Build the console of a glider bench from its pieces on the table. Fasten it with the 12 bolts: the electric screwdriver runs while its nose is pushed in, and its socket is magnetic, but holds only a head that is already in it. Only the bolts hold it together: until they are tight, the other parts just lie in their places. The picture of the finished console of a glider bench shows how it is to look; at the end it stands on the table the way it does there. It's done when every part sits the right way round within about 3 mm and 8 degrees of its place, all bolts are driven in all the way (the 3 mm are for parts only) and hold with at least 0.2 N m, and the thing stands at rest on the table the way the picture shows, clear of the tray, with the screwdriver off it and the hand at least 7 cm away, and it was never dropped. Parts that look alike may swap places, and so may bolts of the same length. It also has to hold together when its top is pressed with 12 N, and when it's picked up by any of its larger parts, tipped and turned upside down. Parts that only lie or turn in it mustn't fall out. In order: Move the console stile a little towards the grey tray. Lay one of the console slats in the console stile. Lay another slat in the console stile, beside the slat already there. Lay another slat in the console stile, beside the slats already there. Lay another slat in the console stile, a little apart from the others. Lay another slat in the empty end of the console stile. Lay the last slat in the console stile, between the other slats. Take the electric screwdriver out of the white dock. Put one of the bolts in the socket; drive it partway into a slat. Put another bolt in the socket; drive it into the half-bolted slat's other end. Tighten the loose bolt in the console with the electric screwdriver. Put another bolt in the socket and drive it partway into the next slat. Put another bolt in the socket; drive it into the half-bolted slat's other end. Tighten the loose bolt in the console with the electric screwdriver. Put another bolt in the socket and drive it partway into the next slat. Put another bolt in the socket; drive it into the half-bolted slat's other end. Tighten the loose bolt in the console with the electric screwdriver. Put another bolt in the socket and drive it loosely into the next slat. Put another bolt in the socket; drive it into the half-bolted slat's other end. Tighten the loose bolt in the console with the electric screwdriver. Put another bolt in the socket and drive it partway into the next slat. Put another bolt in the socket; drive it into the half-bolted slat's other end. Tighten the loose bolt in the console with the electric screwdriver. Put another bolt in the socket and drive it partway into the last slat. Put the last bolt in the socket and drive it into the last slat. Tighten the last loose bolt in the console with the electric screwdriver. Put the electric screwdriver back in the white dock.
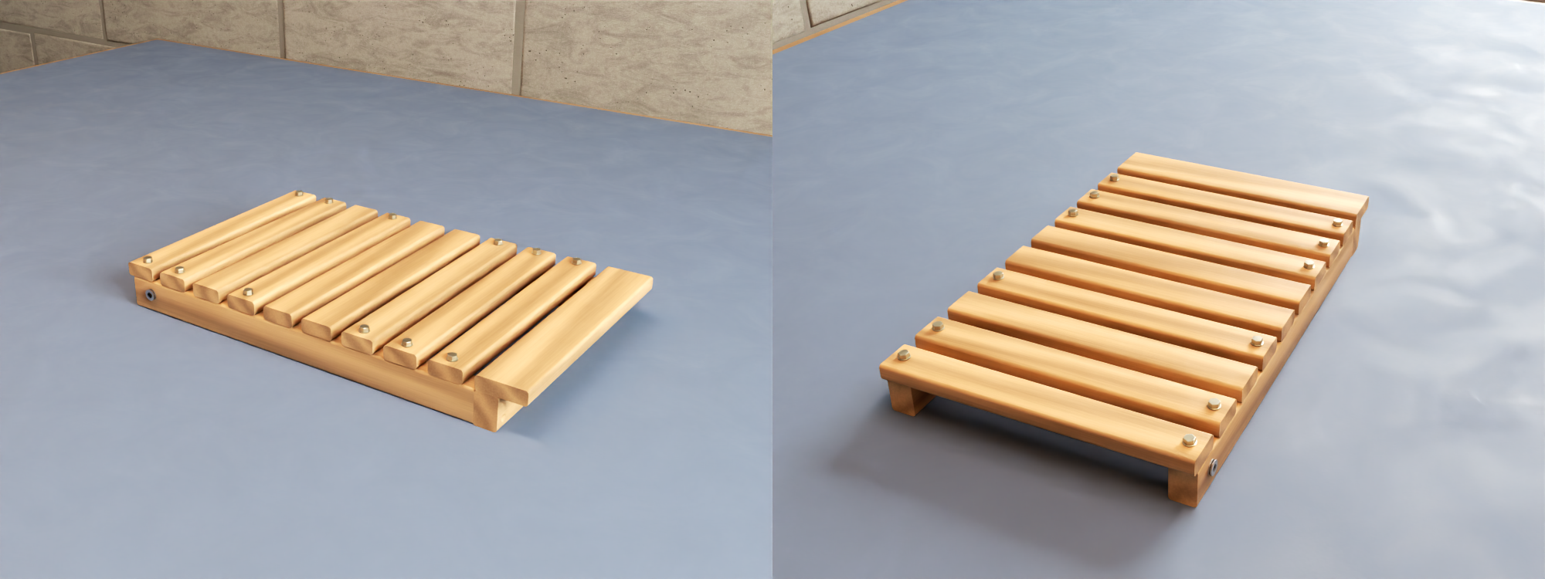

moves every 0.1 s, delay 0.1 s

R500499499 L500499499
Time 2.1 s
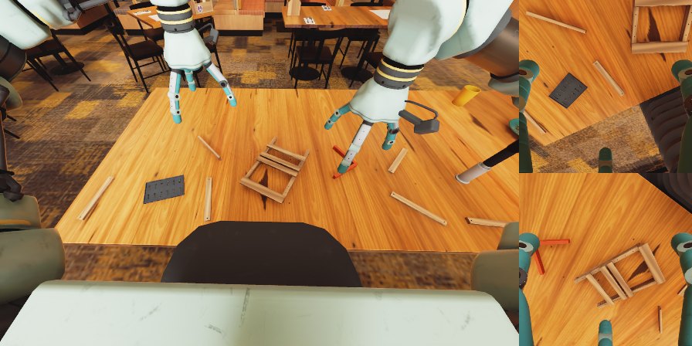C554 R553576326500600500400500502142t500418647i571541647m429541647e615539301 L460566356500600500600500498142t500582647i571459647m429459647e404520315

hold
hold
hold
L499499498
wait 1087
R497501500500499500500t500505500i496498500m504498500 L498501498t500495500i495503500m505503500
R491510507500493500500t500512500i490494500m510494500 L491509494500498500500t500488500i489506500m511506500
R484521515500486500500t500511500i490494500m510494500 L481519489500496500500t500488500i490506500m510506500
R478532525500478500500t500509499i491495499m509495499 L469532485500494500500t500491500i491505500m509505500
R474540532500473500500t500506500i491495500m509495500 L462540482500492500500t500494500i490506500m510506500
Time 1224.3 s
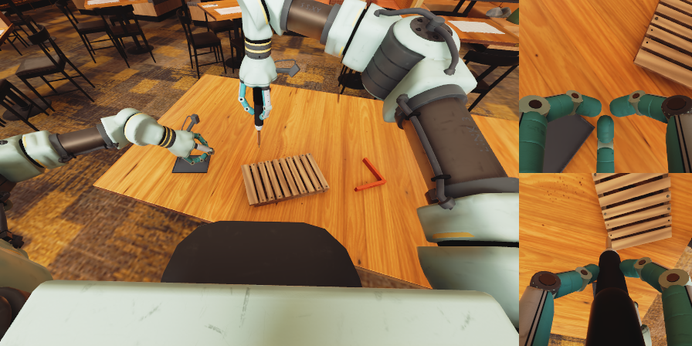C555 R498584367499600501448501414021t500485646i522513646m487508646e555534326 L449623363547581535587463468012t500514632i512493632m488493633e372563294

R504542498t502517491 L485521515477457505500
R503539497t502517491 L486521515477457505500
R503531498t502517491 L486520515478457505500
R502522497t502517491 L487520516478458505500
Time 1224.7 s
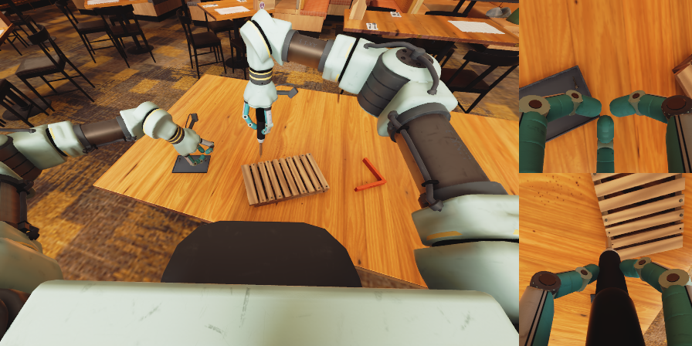C555 R499599367499600501448501414021t500485646i522513646m487508646e558543327 L443632369523593527590469530012t500514632i512493632m488493633e379563302

R501513498t502517491 L488519516478459504500
R501506498t502517491 L488518516480462504500
Rt502517491 L490514513483469503500
Rt502517491 L494508507490480503500
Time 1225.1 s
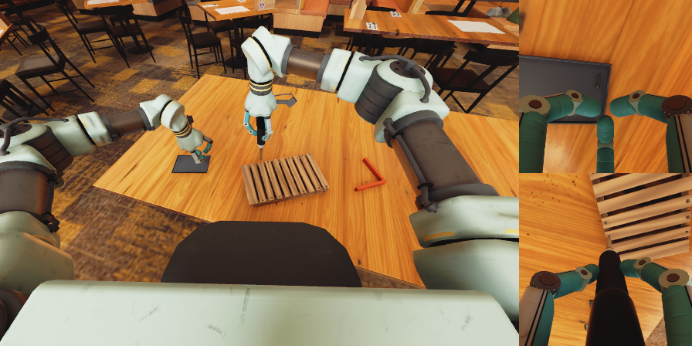C555 R499602367499600501448501414021t500485646i522513646m487508646e558546327 L438638373512598514572482567012t500514632i512493632m488493633e389565310

Rt502517491
Rt502517491 L500499499499497501500
Rt502517491
Rt502517491
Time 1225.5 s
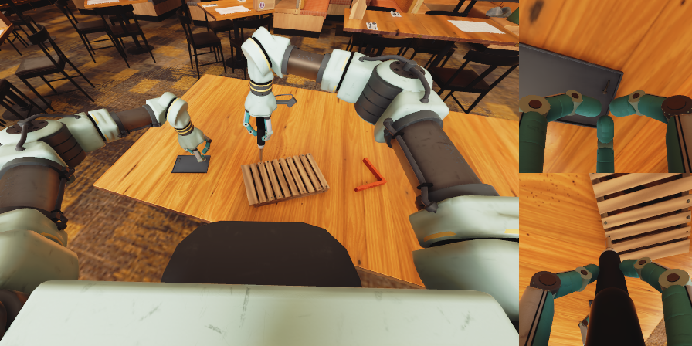C555 R499602367499600501448501414021t500485646i522513646m487508646e558546327 L438639374509599510567486573012t500514632i512493632m488493633e391565312

Rt502517491
Rt502517491
Rt502517491
Rt502517491
Rt502517491
Rt502517491
Rt502517491
Rt502517491
Rt502517491
Rt502517491
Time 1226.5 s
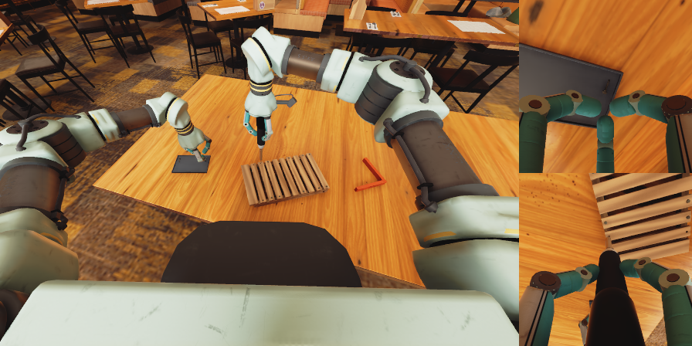C555 R499602367499600501448501414021t500485646i522513646m487508646e558546327 L438639374510599510567486573012t500514632i512493632m488493633e391565312

Rt502517491
Rt502517491
Rt502517491
Rt502517491
Rt502517491
Rt502517491
Rt502517491
Rt502517491
Rt502517491
Rt502517491
Rt502517491
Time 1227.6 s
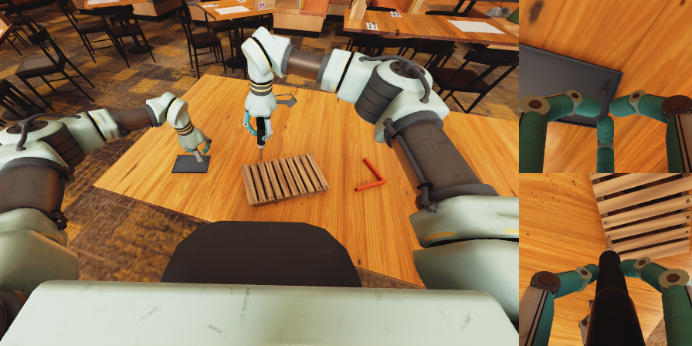C555 R499602367499600501448501414021t500485646i522513646m487508646e558546327 L438639374510599510567486573012t500514632i512493632m488493633e391565312

Rt502517491
Rt502517491
Rt502517491
Rt502517491
Rt502517491
Rt502517491
Rt502517491
Rt502517491
Rt502517491
Rt502517491
Rt502517491
Rt502517491
Rt502517491
Rt502517491
Rt502517491
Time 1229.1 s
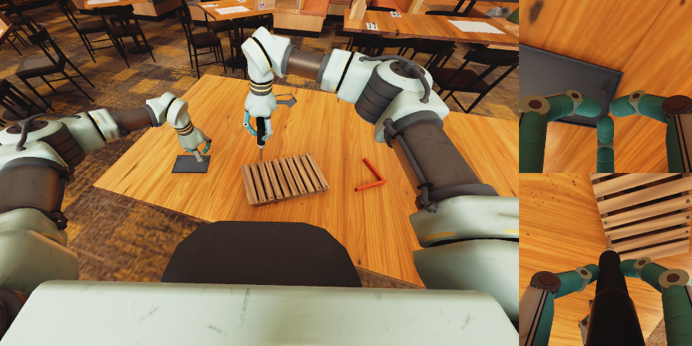C555 R499602367499600501448501414021t500485646i522513646m487508646e558546327 L438639374510599510567486573012t500514632i512493632m488493633e391565312

R501498497t502517491
Rt502517491
R501498496t502517491
R501499497t502517491
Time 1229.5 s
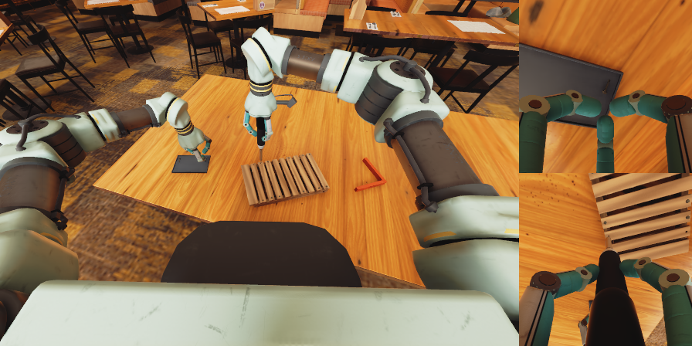C555 R499602367499600501448501414021t500485646i522513646m487508646e558546327 L438639374510599510567486573012t500514632i512493632m488493633e391565312

R501500497t502517491
Rt502517491
R501501498t502517491
R501501498t502517491
